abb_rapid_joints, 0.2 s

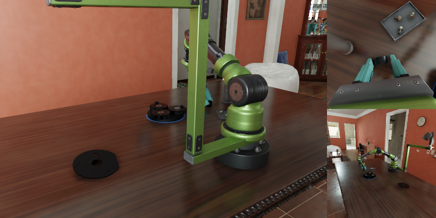R joints 4 59 -29 68 -25 89 -81, 424 -237 789, -42 -25 -87, -51 86 0, 50. Camera -494 604 1175, 80 -51 -33, -54 -84 0
MoveAbsJ [4.0,59.3,-28.9,67.5,-24.9,89.0,-80.9], vmax, fine, tool0;
g_MoveTo 50.3;

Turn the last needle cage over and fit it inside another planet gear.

MoveAbsJ [2.4,65.7,-31.3,59.7,-31.8,99.4,-83.4], vmax, fine, tool0;
